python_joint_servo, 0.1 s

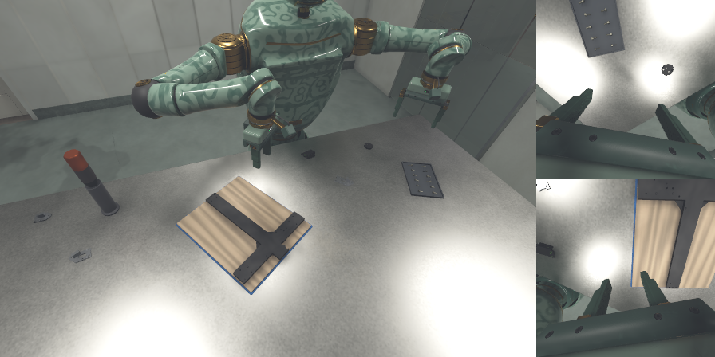R joints 105 56 -76 123 140 -126 67, 461 -235 124, 0 -1 -100, 70 -71 0, 51. L joints 101 69 -71 127 141 -127 53, 440 299 126, 0 0 -100, -77 -64 0, 110. Torso joints 163. Base. Camera 999 -398 643, -64 22 -73, 32 95 0
right.servo_j([1.832, 0.979, -1.330, 2.153, 2.439, -2.194, 1.173])
right.gripper.move(0.051)
left.servo_j([1.769, 1.201, -1.244, 2.208, 2.465, -2.221, 0.926])
left.gripper.move(0.110)
torso.move(0.163)
base.move(0.000, 0.000, 0.000)

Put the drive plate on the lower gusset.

right.servo_j([1.859, 0.833, -1.375, 2.096, 2.400, -2.153, 1.296])
right.gripper.move(0.042)
left.servo_j([1.769, 1.202, -1.244, 2.208, 2.465, -2.220, 0.925])
